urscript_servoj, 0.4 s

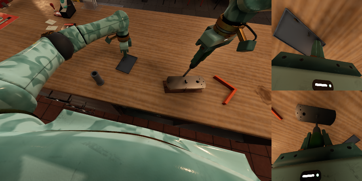R joints 129 38 -116 105 135 -91 50, 504 -184 191, 0 1 -100, -59 81 0, 35. L joints 82 25 -76 65 104 -105 1, 618 190 22, 0 0 -100, 94 34 0, 0. Torso joints 237. Base. Camera 169 14 488, 40 9 -91, 23 -97 0
servoj([2.2440, 0.6709, -2.0275, 1.8302, 2.3488, -1.5843, 0.8755]) # right
rq_move(174) # right
servoj([1.4250, 0.4336, -1.3219, 1.1378, 1.8139, -1.8347, 0.0234]) # left
rq_move(255) # left
set_torso([0.237])
set_base([0.000, 0.000, 0.0000])

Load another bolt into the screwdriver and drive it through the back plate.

servoj([2.2461, 0.6706, -2.0272, 1.8308, 2.3507, -1.5857, 0.8766]) # right
rq_move(197) # right
servoj([1.4471, 0.4033, -1.3319, 1.1141, 1.8314, -1.8458, 0.1588]) # left
rq_move(234) # left
set_base([0.000, 0.000, 0.0001])
